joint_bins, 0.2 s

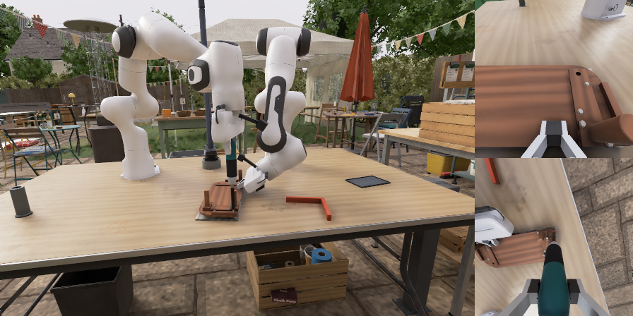R joints 32 28 4 96 -2 56 -29, 605 40 230, 1 1 -100, 92 -40 0, 31. L joints 11 28 9 142 88 54 13, 394 94 34, -21 -83 -52, -97 24 -1, 0. Camera 1301 -38 380, -96 13 -25, 14 99 -3

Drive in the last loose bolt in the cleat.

128 128 128 128 128 129 128 69 128 128 128 128 128 128 128 0
